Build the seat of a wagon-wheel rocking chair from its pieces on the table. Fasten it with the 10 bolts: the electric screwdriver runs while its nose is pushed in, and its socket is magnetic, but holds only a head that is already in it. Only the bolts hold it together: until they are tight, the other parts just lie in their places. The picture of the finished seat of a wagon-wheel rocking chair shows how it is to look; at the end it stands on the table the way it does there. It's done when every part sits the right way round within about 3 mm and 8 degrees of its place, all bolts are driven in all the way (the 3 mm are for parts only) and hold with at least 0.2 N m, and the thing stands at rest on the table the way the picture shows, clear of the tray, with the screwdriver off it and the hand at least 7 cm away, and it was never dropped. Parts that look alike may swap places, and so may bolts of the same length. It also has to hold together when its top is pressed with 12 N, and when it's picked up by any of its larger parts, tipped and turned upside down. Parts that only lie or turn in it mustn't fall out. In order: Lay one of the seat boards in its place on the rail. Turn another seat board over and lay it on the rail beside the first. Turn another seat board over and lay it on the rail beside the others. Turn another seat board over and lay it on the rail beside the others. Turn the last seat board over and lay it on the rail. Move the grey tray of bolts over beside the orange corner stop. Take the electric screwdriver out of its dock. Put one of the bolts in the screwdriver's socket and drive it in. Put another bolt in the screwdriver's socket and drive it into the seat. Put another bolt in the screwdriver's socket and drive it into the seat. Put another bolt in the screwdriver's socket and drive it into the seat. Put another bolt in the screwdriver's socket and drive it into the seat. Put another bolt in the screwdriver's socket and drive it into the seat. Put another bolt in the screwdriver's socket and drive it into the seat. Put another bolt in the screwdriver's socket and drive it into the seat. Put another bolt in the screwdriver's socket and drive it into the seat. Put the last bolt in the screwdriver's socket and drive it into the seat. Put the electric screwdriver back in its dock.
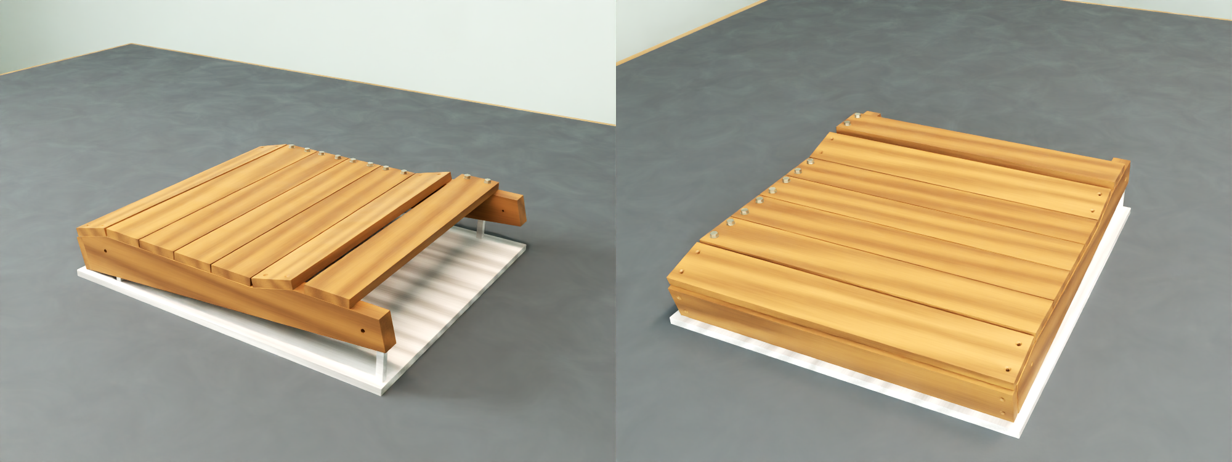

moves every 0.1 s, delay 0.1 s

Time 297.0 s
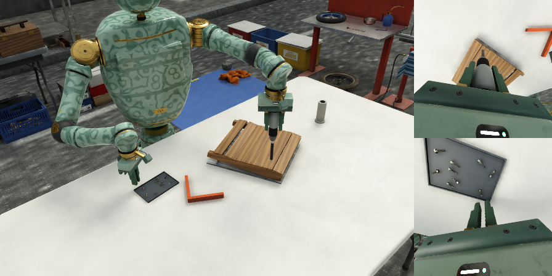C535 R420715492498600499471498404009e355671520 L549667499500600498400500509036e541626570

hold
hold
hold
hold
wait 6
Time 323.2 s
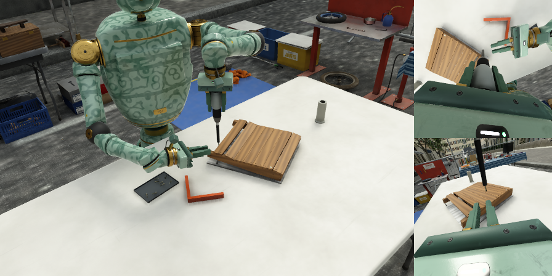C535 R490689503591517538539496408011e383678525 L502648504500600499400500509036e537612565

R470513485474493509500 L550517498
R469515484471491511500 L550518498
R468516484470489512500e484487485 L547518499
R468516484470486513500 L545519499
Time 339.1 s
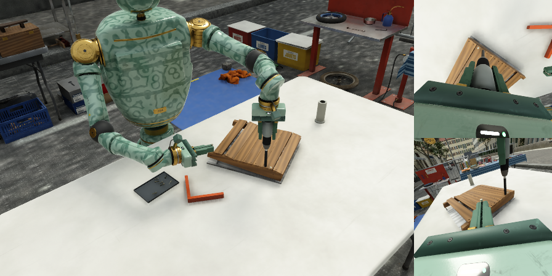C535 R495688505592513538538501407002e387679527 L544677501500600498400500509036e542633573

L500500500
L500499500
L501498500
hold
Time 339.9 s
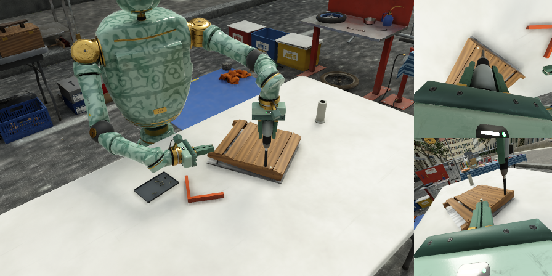C535 R495688505592513538538501407002e387679527 L544676501499600498400500509036e542633573

L500497500
L501496501
L501496502
L500496501
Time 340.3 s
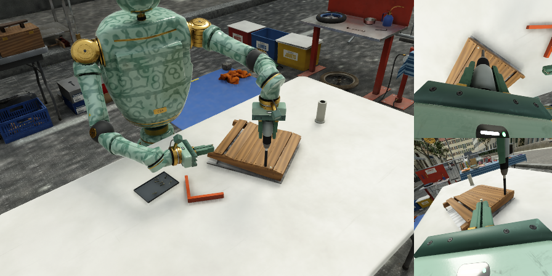C535 R495688505592513538538501407002e387679527 L544676501499600499400499509036e542633572

L499496500
hold
hold
hold
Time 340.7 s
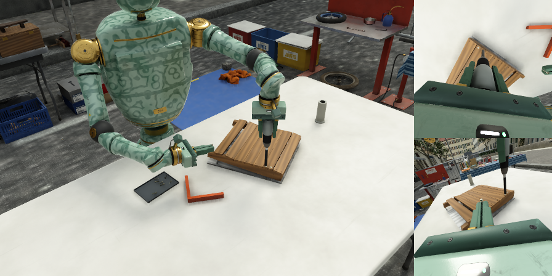C535 R495688505592513538538501407002e387679527 L544675501500600498400500509036e542632572

hold
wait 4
L499496501
L499492501
L497486501
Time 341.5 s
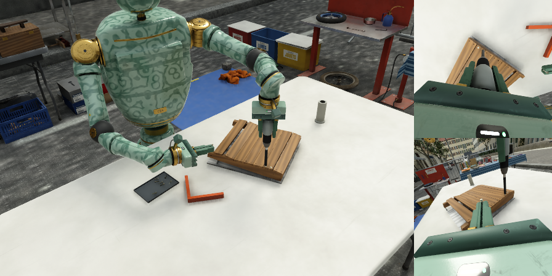C535 R495688505592513538538501407002e387679527 L544675501500600498400500509036e542632573

L493480500
L486476500
L477475501
L467476502
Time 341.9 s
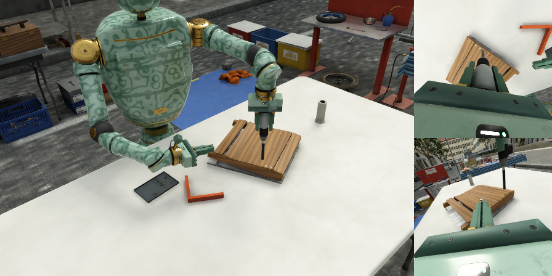C535 R495688505592513538538501407002e387679527 L539666501500600498400500509036e543628572

L461477503
L457479503
L456480503
L455479503
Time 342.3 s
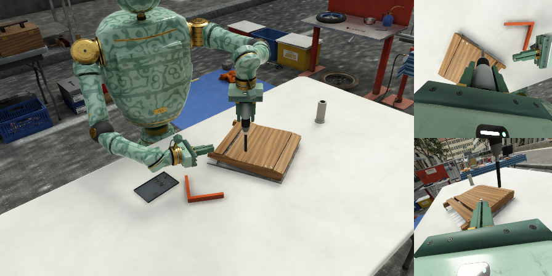C535 R495688505592513538538501407002e387679527 L522657502500600498400500509036e542621570

L455479502e489485488
L457481502
L459484503
L467490503
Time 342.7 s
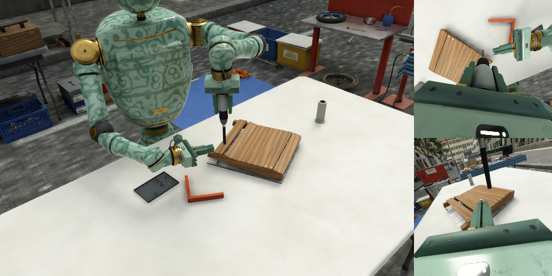C535 R495688505592513538538501407002e387679527 L504649504500600498400500509036e538615566

L476495502
L486499501
L494501501
L498502501
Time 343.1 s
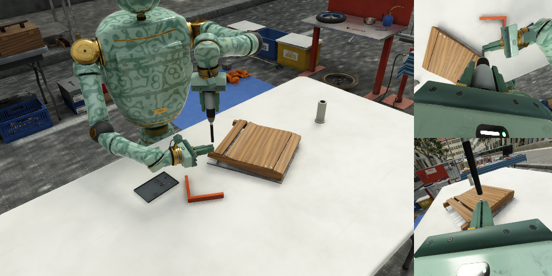C535 R495688505592513538538501407002e387679527 L495648504500600499400500509036e534611563

L499503500
L500503500
L500502501
L500502501
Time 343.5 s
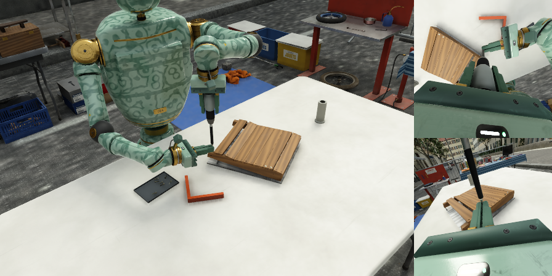C535 R495688505592513538538501407002e387679527 L495650504500600499400500509036e534612563

L499502501
L499502501
L500502500
L500503500
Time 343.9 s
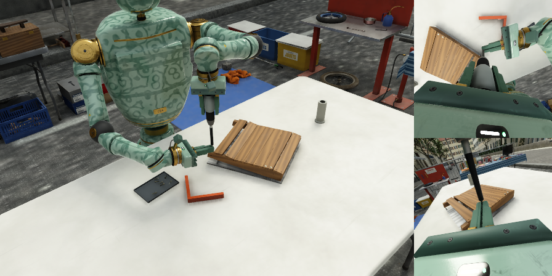C535 R495688505592513538538501407002e387679527 L494651504500600498400500509036e534613563

L500503501
L499503500
hold
L500502500
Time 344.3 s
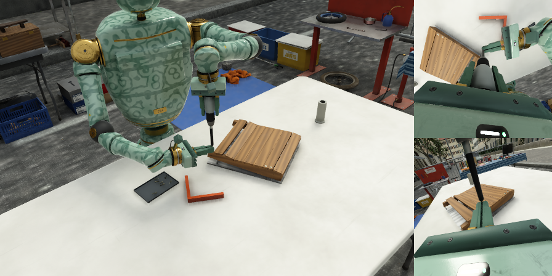C535 R495689505592514538538501407002e387679527 L494652504500600499400500509036e534614563

L502502501
L502502502
R500497501 L500503503
L498503502
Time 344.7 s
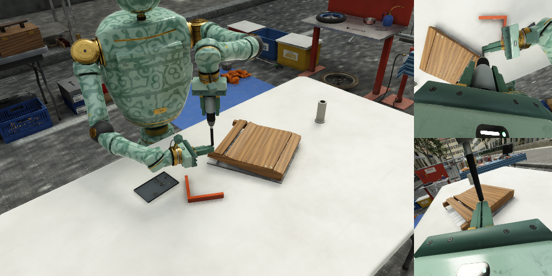C535 R495689505592514538538501407001e387679527 L495652504499600498400499509036e534614563

L497502501
L498503500
L499504500
L500504501
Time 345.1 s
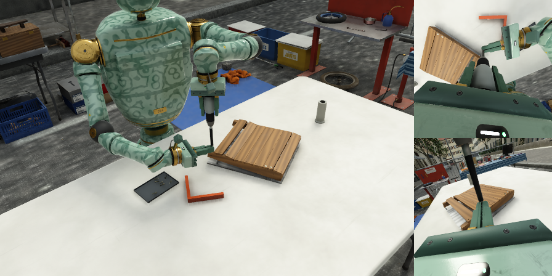C535 R495688505592513538538501407001e387679527 L494652504500600499400500509036e534614563

L500504501
hold
hold
L499499500
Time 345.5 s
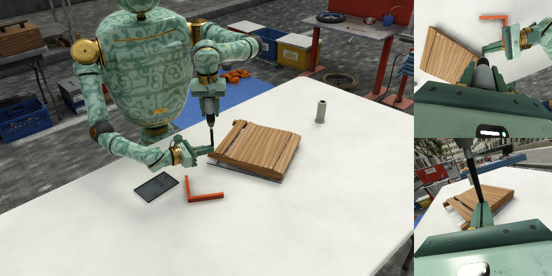C535 R495688505592513538538501407002e387679527 L495653504500600499400501509036e534614563

L499496500
L499496500
hold
hold
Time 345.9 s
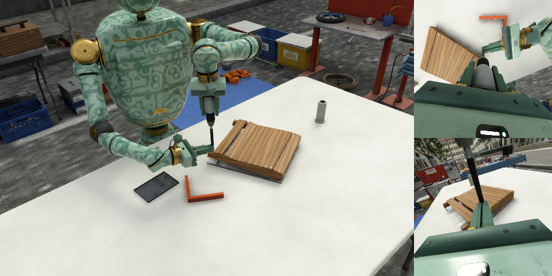C535 R495688505592512538538501407002e387679527 L495652504500600499400501509036e534614563

hold
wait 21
R500500501500499500514
R500500501500499500512
hold
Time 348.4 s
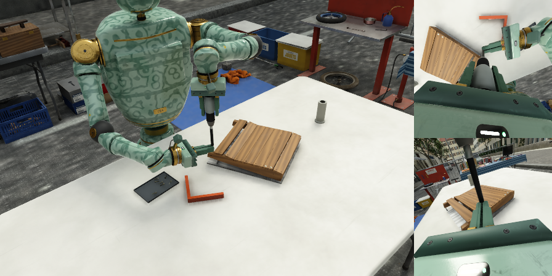C535 R495688505592512538538501408015e388679527 L494652504500600499400500509036e534614563

L500499501
hold
hold
L500497501
L499494501e499500499
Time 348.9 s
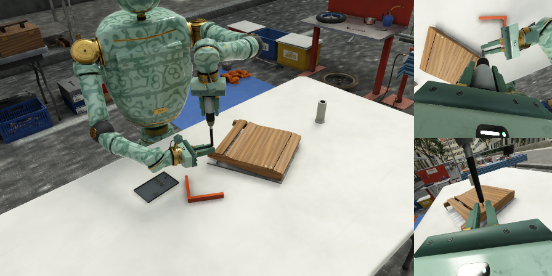C535 R495688505591512538539501408014e388678527 L494652504500600498400500509036e534614563

R498499500 L501491501
R495500499499500500500 L505489500
R492500497496500499500 L513490501
R488500495490499498500 L522495501
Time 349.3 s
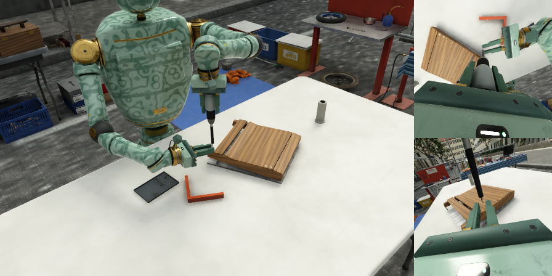C535 R494688505591513538539501408014e387679527 L496649504500600498400500509036e534613563

R484501493482497496496 L530503501
R483503493473495494500 L538512501
R482505493464493493500 L544517500
R483506494458490492500 L546519500e511521512
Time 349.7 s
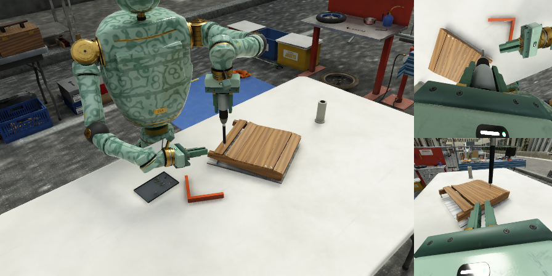C535 R488689502591518538541474413009e382679526 L508651504500600498400500509036e539615567

R484507495455487491500 L545519500
R485507495454484491500 L543520500
R485507495454482491500e496499499 L539519501
R484508495456481492500 L532516501
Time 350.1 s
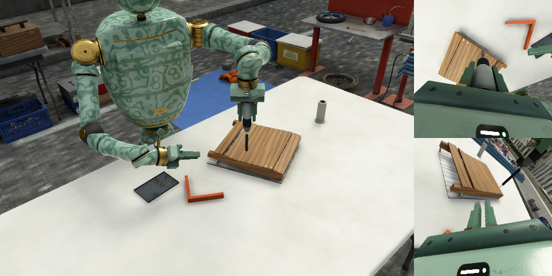C535 R480692500587533536547423458009e378679525 L528660503499600499400499509036e543623572

R484508496457479492500 L523513501
R484507495457477493500 L513508500
R484507494458475493500 L505504500
R484507494460473494500
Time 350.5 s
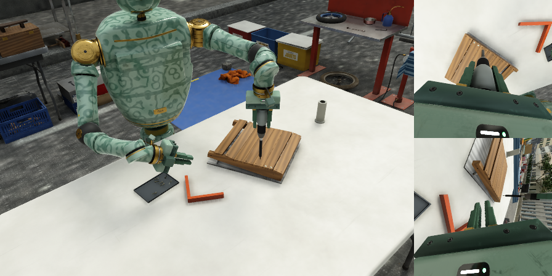C535 R474696498580549535540414531009e375678524 L539666503500600499400500509036e544628574

R483507494461471495500
R484507495462470495500e498498498
R484507494463468495500
R483507494464466496500
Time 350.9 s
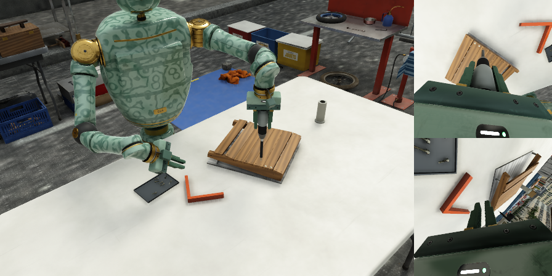C535 R466699495569564533507449585009e373677522 L540667503500600498400500509036e544628574

R483507494465465497500
R483507495467463497500
R483507495469462498500
R483507495471461499500e499497497
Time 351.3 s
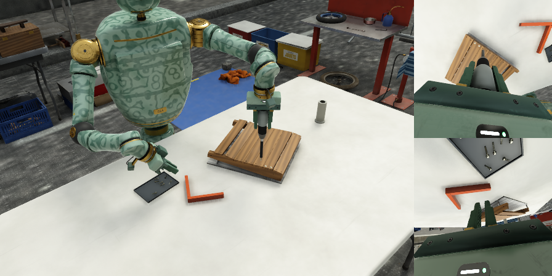C535 R459703493556578528456499590009e371675521 L540667503500600498400500509036e544628574

R483506494472460500500
R483506494473459500500
R483506494475457501500
R483506494477456502500
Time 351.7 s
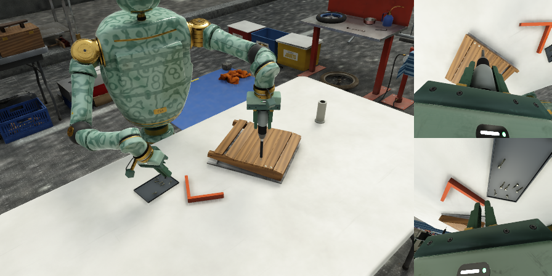C535 R451706490541589521414529542009e370673519 L540667503500600498400500509036e544628574

R483506494479456503500e500498498
R483505495481455504500
R483505495483454505500
R482506494484454506500
